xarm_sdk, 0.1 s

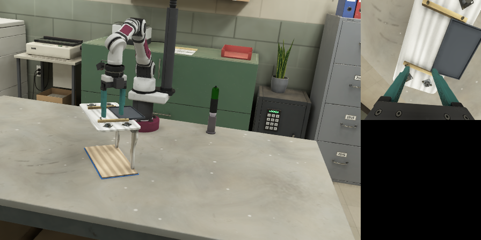R 498 23 223, 1 0 -100, -78 63 -1, 60. Camera 1778 473 669, -94 -15 -32, -19 98 9
arm.set_servo_cartesian([497.9, 22.7, 223.0, -179.4, 0.1, -128.9])
arm.set_gripper_position(641)

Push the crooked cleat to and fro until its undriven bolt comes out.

arm.set_servo_cartesian([452.6, 32.1, 223.6, -179.9, -0.2, -134.4])
